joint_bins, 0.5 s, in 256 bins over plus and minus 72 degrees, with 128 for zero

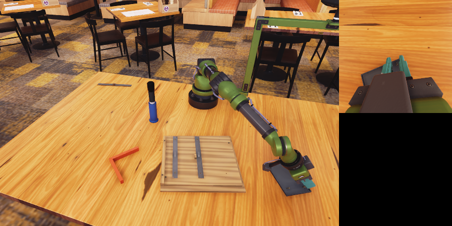R joints -18 73 45 48 -22 62 -89, 453 467 42, -16 62 -77, 97 24 0, 22. Camera 1059 164 720, -75 -26 -60, -31 95 -2

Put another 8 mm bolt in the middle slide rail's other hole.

128 131 128 127 128 127 126 33
